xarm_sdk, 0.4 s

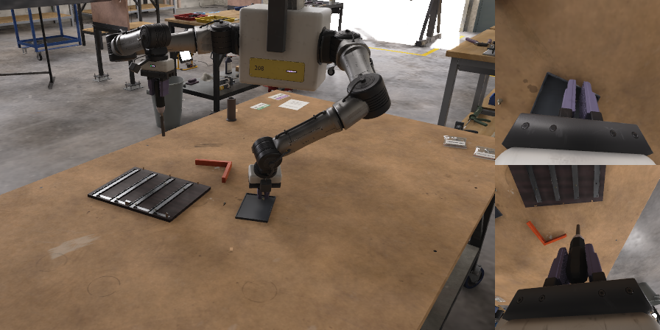R 429 -288 288, 1 0 -100, 0 -100 0, 27. L 476 90 21, -34 -16 -93, -42 91 0, 10. Base. Camera 1660 472 705, -85 -31 -43, -35 94 2
right.set_servo_cartesian([428.9, -288.0, 288.0, 180.0, -0.5, 0.3])
right.set_gripper_position(244)
left.set_servo_cartesian([475.6, 90.4, 21.2, -179.9, -21.9, -155.0])
left.set_gripper_position(91)
base.move(0.0, 0.0, 0.0)

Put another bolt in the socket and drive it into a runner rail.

right.set_servo_cartesian([429.3, -288.1, 288.7, 180.0, -0.5, 0.3])
right.set_gripper_position(0)
left.set_servo_cartesian([476.1, 91.1, 19.2, -180.0, -21.6, -155.0])
left.set_gripper_position(1)
base.move(-0.1, -0.2, 0.0)
